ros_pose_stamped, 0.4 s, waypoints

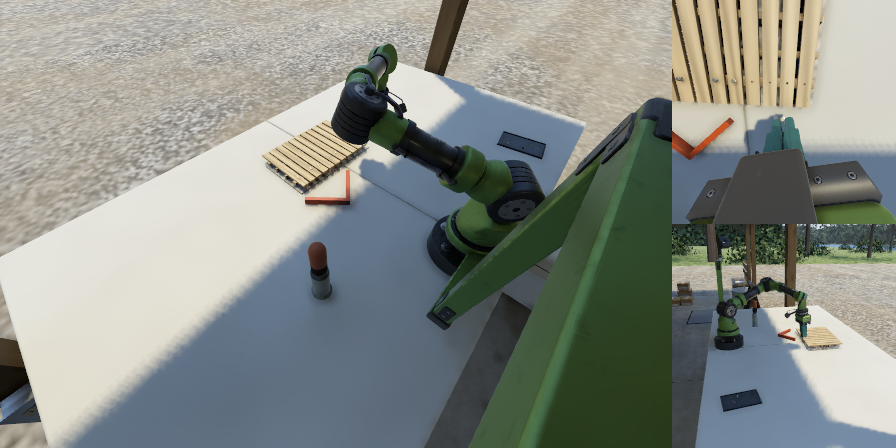R 420 -131 842, 11 2 -99, 20 -98 0, 6. Camera 29 445 1297, 40 -44 -80, -74 -67 0
pose: {position: {x: 0.4199, y: -0.1313, z: 0.8419}, orientation: {x: -0.994, y: -0.099, z: -0.054, w: 0.004}}
gripper: {position: 0.0061}

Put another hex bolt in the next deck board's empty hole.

pose: {position: {x: 0.4602, y: -0.0847, z: 0.8262}, orientation: {x: -0.982, y: -0.098, z: -0.160, w: 0.013}}
gripper: {position: 0.0000}
